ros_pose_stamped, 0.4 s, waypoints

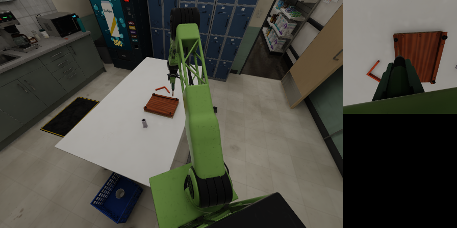R 932 -167 203, 0 0 -100, -90 43 0, 27. Base. Head -19 50. Camera 13 169 964, 61 -21 -77, -33 -94 0
pose: {position: {x: 0.9316, y: -0.1668, z: 0.2026}, orientation: {x: 0.535, y: -0.845, z: 0.000, w: 0.002}}
gripper: {position: 0.0270}
base: {forward: 0.0000, left: 0.0000, turn_left: 0.000}
head: {pan: -0.335, tilt: 0.872}

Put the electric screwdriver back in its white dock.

pose: {position: {x: 0.8520, y: -0.0334, z: 0.2478}, orientation: {x: 0.610, y: -0.792, z: 0.002, w: 0.002}}
gripper: {position: 0.0002}
head: {pan: -0.333, tilt: 0.872}
